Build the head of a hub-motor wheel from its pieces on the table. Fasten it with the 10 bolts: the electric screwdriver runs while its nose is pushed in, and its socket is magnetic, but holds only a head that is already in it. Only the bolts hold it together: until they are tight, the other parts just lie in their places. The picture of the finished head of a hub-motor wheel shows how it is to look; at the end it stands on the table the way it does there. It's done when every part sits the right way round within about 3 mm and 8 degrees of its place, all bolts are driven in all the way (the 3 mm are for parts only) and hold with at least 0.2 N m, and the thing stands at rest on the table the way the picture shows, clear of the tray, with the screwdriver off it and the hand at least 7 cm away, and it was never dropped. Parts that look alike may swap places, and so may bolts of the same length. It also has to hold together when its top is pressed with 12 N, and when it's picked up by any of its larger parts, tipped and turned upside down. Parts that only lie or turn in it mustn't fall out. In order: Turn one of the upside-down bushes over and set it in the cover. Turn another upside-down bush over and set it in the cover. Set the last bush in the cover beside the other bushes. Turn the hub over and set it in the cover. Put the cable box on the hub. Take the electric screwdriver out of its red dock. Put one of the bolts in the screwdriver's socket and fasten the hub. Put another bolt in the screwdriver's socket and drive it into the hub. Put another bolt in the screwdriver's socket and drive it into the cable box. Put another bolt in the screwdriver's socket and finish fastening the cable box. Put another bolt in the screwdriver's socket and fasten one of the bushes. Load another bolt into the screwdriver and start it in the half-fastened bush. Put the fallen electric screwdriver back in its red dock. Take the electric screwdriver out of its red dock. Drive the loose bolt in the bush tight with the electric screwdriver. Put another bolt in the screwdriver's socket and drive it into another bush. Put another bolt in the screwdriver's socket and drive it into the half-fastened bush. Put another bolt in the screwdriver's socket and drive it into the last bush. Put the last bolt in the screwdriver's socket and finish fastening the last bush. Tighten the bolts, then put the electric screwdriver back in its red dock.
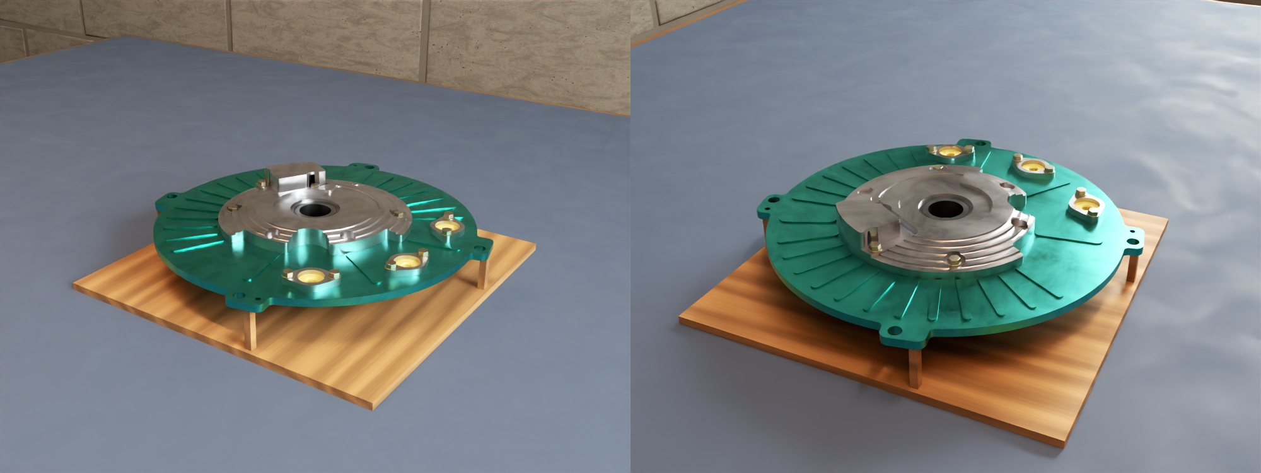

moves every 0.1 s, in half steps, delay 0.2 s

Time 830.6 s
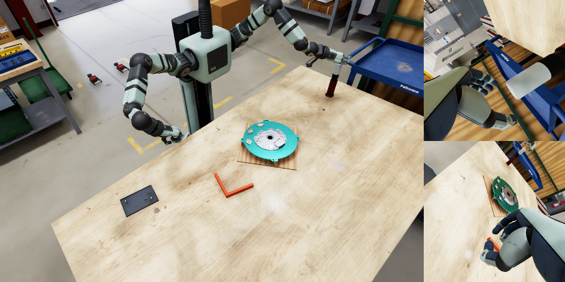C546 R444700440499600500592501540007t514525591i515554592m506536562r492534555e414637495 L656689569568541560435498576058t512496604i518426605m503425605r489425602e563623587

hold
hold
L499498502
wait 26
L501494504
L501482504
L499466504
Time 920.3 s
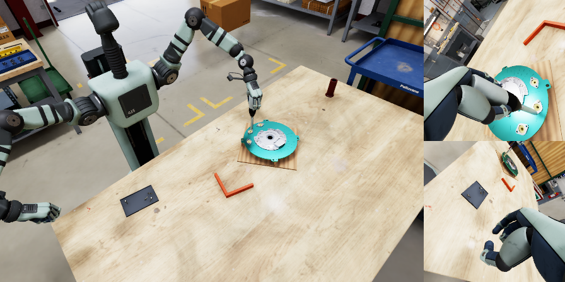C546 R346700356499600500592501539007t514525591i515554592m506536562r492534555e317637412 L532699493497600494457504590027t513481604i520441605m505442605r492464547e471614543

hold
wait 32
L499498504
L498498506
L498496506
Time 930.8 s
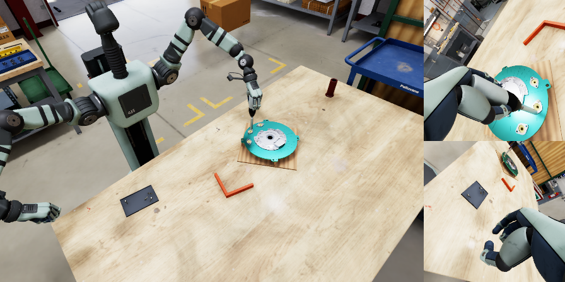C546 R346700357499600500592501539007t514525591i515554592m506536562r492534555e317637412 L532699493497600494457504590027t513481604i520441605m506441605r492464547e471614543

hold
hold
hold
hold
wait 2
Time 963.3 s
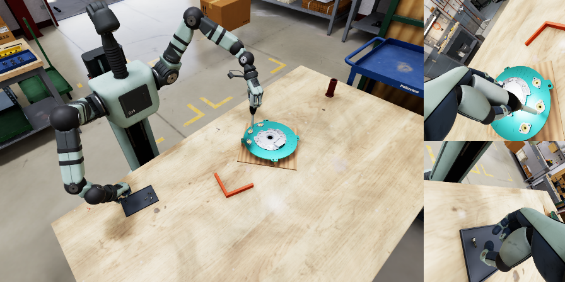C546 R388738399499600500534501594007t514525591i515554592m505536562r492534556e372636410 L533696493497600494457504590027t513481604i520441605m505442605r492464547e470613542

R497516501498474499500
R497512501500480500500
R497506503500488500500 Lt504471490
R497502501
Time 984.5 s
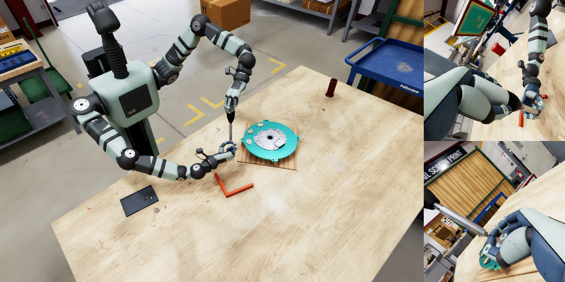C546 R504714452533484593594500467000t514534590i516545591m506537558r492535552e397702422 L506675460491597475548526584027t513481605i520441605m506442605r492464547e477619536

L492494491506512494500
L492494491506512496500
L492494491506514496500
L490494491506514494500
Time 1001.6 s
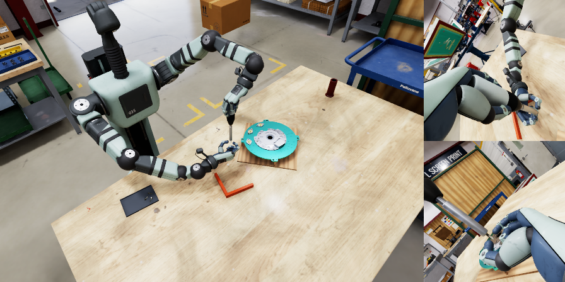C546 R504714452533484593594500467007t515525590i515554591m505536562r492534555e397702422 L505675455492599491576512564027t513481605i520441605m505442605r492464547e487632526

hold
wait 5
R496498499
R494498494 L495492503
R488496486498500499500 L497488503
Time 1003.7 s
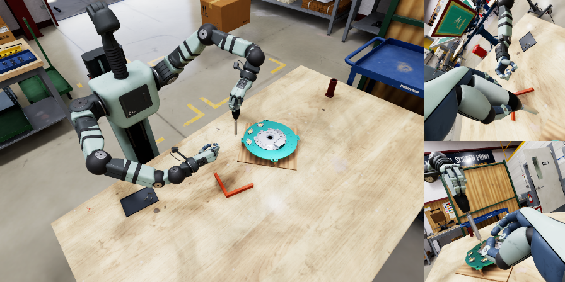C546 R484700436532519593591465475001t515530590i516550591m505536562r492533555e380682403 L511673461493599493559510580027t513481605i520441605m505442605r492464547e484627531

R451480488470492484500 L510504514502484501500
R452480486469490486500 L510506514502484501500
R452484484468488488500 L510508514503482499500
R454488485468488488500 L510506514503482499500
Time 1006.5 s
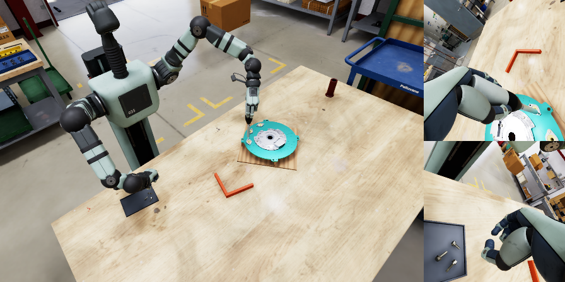C546 R416733410502600507519493598003t515528591i515551592m505536562r492534556e375637411 L526695475496600497502503600027t513481604i520441605m505442605r492464547e476618531

R485534499493492502500
R491518501
L496496501
R497500501
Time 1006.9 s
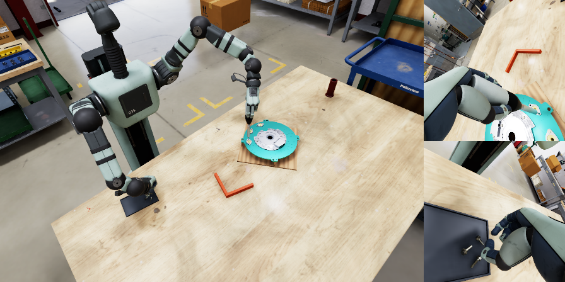C546 R413743409500600500511501599003t515528591i515551592m505536562r492534556e383641414 L526695475495600497502503600027t513481604i520441605m504442605r492464547e476618531

hold
Lt502472490
hold
hold
hold
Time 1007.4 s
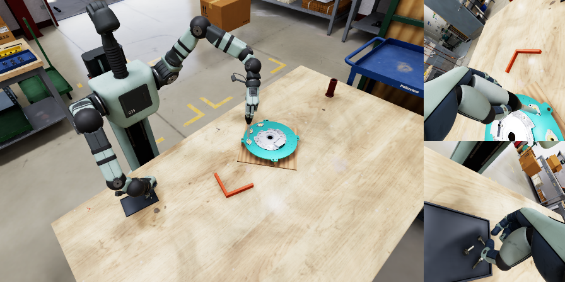C546 R413743409500600499511501599003t515528591i515551592m505536562r492534556e384641414 L526695475495600497502503600027t513481604i520441605m504442605r492464547e476618531

hold
hold
hold
hold
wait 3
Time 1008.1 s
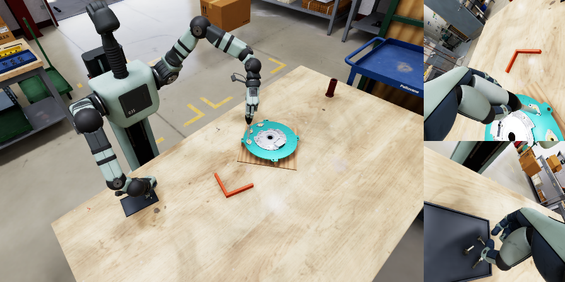C546 R413743409500600499511501599003t515528591i515551592m505536562r492534556e384641414 L526695475495600497502503600027t513481604i520441605m504442605r492464547e476618531

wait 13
Lt502472490
hold
hold
hold
hold
hold
hold
hold
L497498503
L494500504
hold
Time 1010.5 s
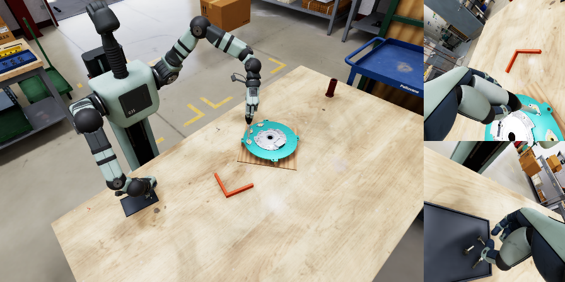C546 R413743409500600499511501599003t515528591i515551592m505536562r492534556e384641414 L526695475495600497502503600027t512481604i520441605m504442605r492464547e476618531

hold
hold
hold
hold
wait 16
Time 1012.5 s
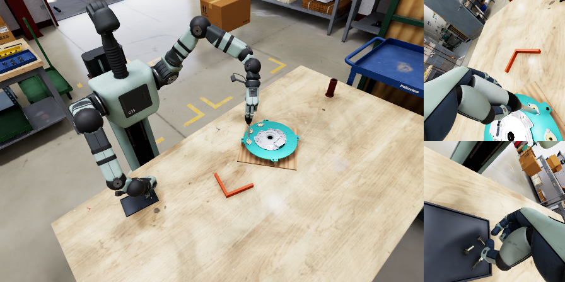C546 R413743409500600499511501599003t515528591i515551592m505536562r492534556e384641414 L526695476495600497502503600027t512481604i520441605m504442605r492464547e476618531

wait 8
Lm501514494
hold
hold
Lm499513495
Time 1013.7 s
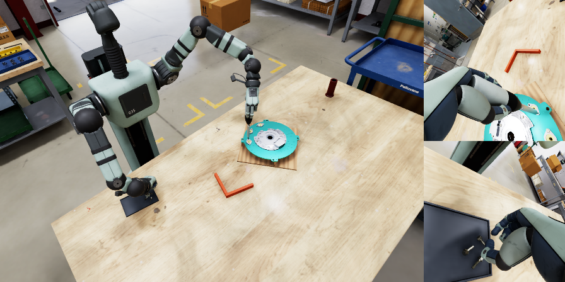C546 R413743409500600499511501599003t515528591i515551592m505536562r492534556e384641414 L526695476495600497502503600027t512481604i520441605m505442605r492464547e476618531

hold
hold
hold
L496498501
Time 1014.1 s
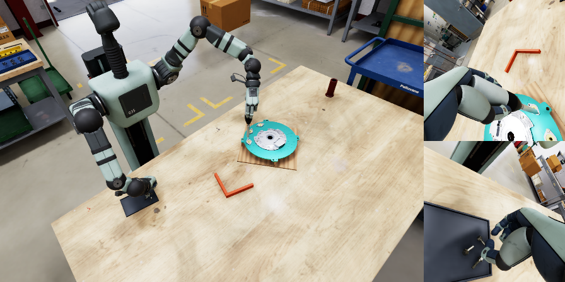C546 R413743409500600499511501599003t515528591i515551592m505536562r492534556e384641414 L526695476495600497502503600027t512481604i520441605m505441605r492464547e476618531

hold
L497498501
L500498500
L500500500t503472489
L498500499
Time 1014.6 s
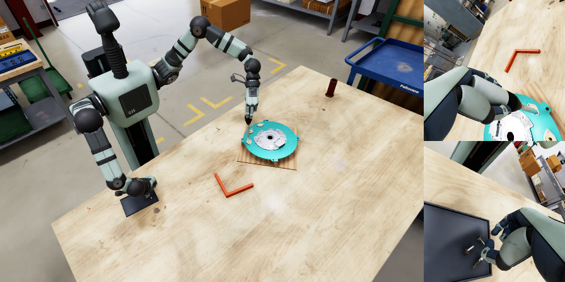C546 R413743409500600499511501599003t515528591i515551592m505536562r492534556e384641414 L526695476495600497502503600027t512481604i520441605m505441605r492464547e476618531

hold
L496498501
Lt504472490
hold
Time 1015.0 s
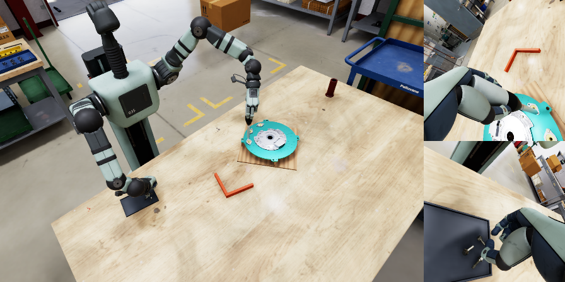C546 R413743409500600499511501599003t515528591i515551592m505536562r492534556e384641414 L526696475495600497502503600027t512481604i520441605m505442605r492464547e477619531

hold
hold
hold
hold
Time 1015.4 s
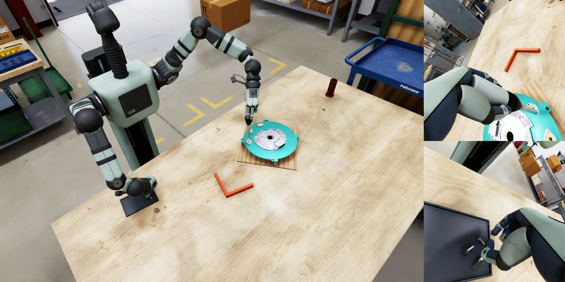C546 R413743409500600499511501599003t515528591i515551592m505536562r492534556e384641414 L526696475495600497502503600027t513481604i520441605m505442605r492464547e477619531

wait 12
Lt502472490
hold
hold
hold
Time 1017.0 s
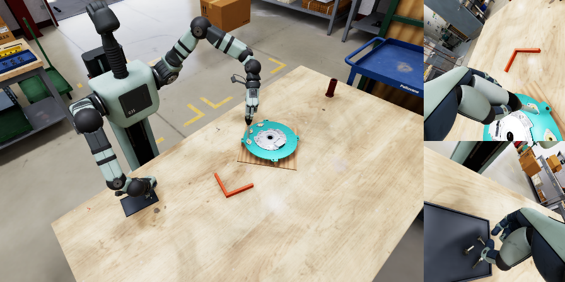C546 R413743409500600499511501599003t515528591i515551592m505536562r492534556e384641414 L526696475495600497502503600027t513481604i520441605m505442605r492464547e477619531

hold
hold
Lt503472490
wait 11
L497498501
L497500501t504472490
L497502501
L496504501
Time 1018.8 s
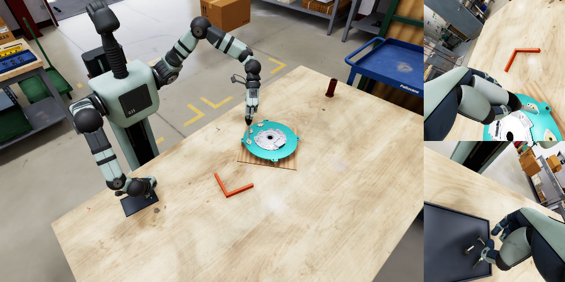C546 R413743409500600499511501599003t515528591i515551592m505536562r492534556e384641414 L526697475495600497502503600027t513481604i520441605m505442605r492464547e477619531

L496504501m500513494
L496502501
Lt502471490
Lm500513495
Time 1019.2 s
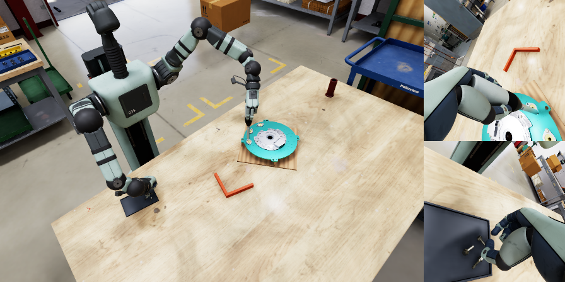C546 R413743409500600499511501599003t515528591i515551592m505536562r492534556e384641414 L526698475496600497502504600027t514481604i520441605m505442605r492464547e477619530

hold
hold
hold
hold
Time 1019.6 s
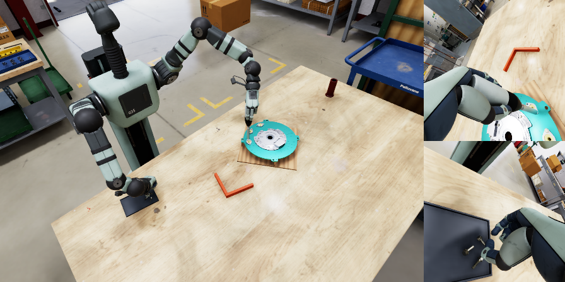C546 R413743409500600499511501599003t515528591i515551592m505536562r492534556e384641414 L526698475496600497502503600027t513481604i520442605m506442605r492464547e477619530

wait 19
Lt503471490
hold
hold
hold
hold
hold
hold
hold
hold
Lt503473491i498514496m500512496
L497500501t502478494i498511497m500509497
L497504501t502483496i498509498m500507498
L497506501t502485497i498508498m500506498
R498500499 L497508501t502487497i499507498m500505498
Lt501488498i499506499
Lt501489498i499505499m500504499
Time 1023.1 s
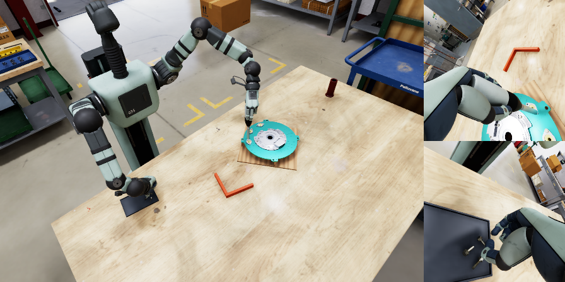C546 R413743409500600499511501599003t515528591i515551592m505536562r492534556e384641414 L526699475496600496502504600028t513482605i519441605m506442605r492464547e478620530

L497506503
L497508503t500490498
Lm500504499
Lt500491498
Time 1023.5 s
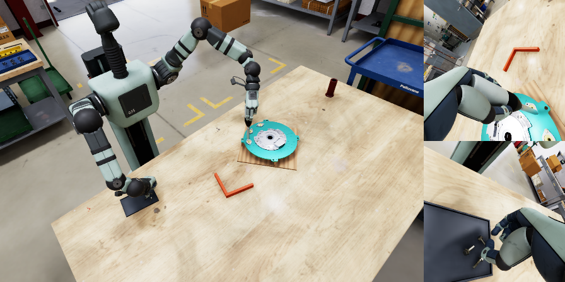C546 R412743409500600499511501599003t515528591i515551592m505536562r492534556e384641414 L526699475496600496502504600028t514482605i519441605m506441605r492464547e478620530

L499506502i500505499
hold
Lm500503499
Lt501483496i499508498m500507498r500500501
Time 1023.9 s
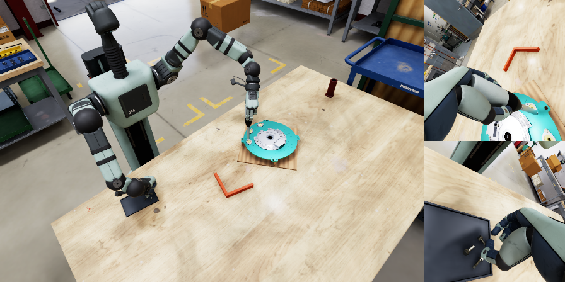C546 R413743409500600499511501599003t515528591i515551592m505536562r492534556e384641414 L526699475496600496502504600028t513482604i520441605m506441605r492464547e478620530

Lt502472491i498513496m500512495
L497508501t503468488i498516495m499514494
Lt503468488i498516495m499515494r500500499
hold
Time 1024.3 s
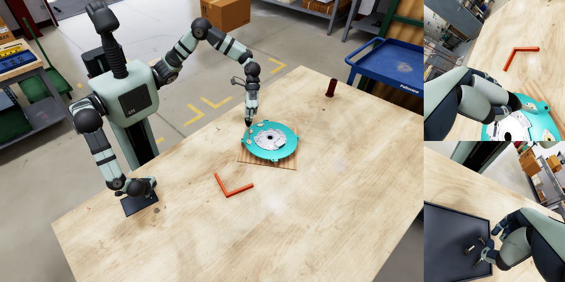C546 R413743409500600499511501599003t515528591i515551592m505536562r492534556e384641414 L526699475496600496502504600027t513481604i520441605m506442605r492464548e478620530

hold
L499508504
hold
hold
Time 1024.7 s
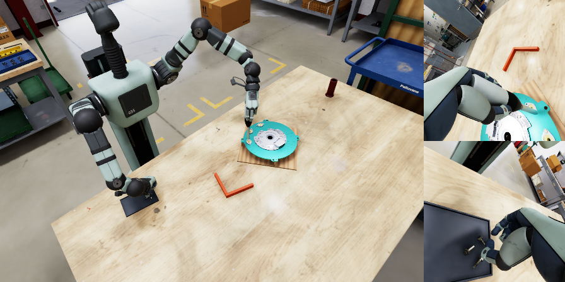C546 R413743409500600499511501599003t515528591i515551592m505536562r492534556e384641414 L526700475496600497502504600027t513481604i520442605m505442605r492464547e478620530

hold
L497508501
hold
hold
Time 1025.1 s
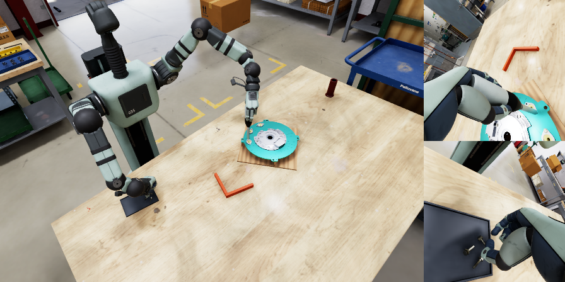C546 R413743409500600499511501599003t515528591i515551592m505536562r492534556e384641414 L526700475496600496502504600027t513481604i520442605m505442605r492464547e478620530

hold
Lm500514495
L499508502
hold
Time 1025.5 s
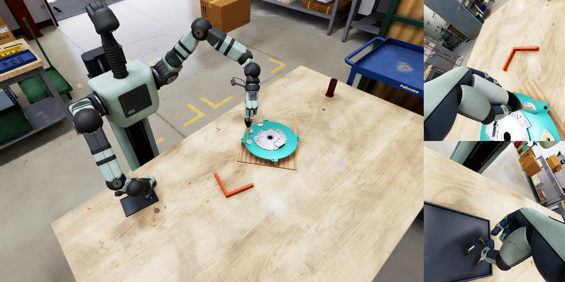C546 R413743409500600499511501599003t515528591i515551592m505536562r492534556e384641414 L526700475496600496502504600027t513481604i520442605m505442605r492464547e478620530

hold
hold
hold
L497508503
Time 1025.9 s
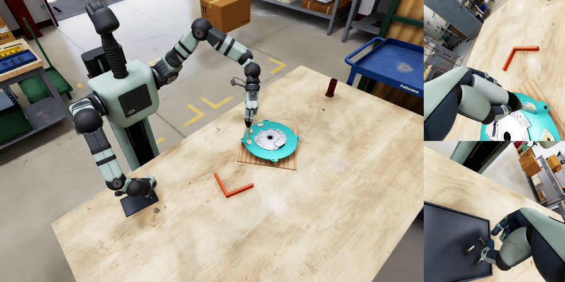C546 R413743409500600499511501599003t515528591i515551592m505536562r492534556e384641414 L526700475496600497502504600027t513481604i520442605m505442605r492464547e478620529

hold
hold
hold
L497508501
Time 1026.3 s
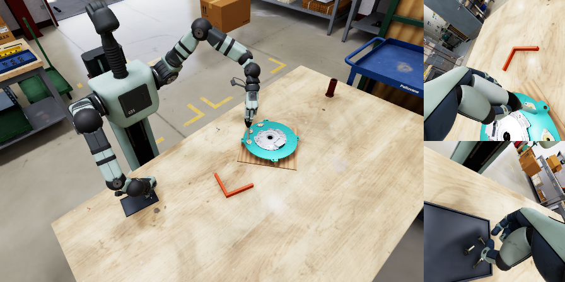C546 R412743409500600499511501599003t515528591i515551592m505536562r492534556e384641414 L526700475496600496502504600027t513481604i520442605m505442605r492464547e478620529

hold
hold
Lt502468488
hold
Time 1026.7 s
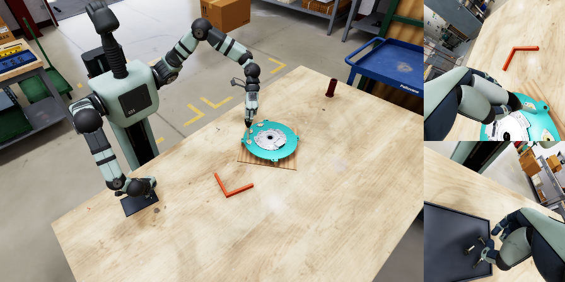C546 R413743409500600499511501599003t515528591i515551592m505536562r492534556e384641414 L526701475496600496502504600027t513481604i520442605m505442605r492464547e478620529

Li498516495
L499508502
hold
hold
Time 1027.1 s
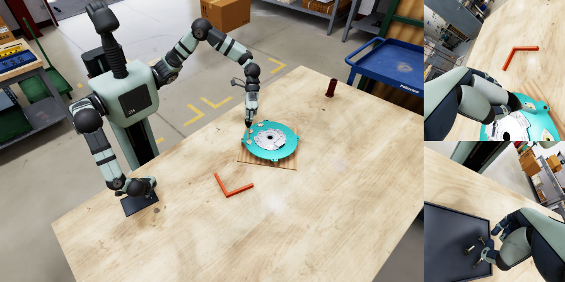C546 R413743409500600499511501599003t515528591i515551592m505536562r492534556e384641414 L526701475496600497502504600027t512481604i520442605m505442605r492464547e478620529

L495508503t496468488i498518495
Lt489469487m501510496
Lt485469488m501509497
hold
